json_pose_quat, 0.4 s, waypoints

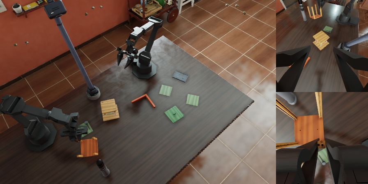R 336 -282 167, 12 -7 -99, -54 -84 -1, 11. L 147 205 315, 24 -73 -64, -95 -31 0, 50. Camera 941 -272 1317, -46 34 -82, 63 77 -3
{"right": {"position": [0.336, -0.282, 0.167], "rotation": [0.015, 0.957, -0.283, 0.067], "gripper": 0.011}, "left": {"position": [0.147, 0.205, 0.315], "rotation": [0.248, 0.734, -0.532, 0.342], "gripper": 0.050}}

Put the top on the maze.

{"right": {"position": [0.322, -0.228, 0.177], "rotation": [-0.023, 0.993, -0.080, 0.084], "gripper": 0.007}}
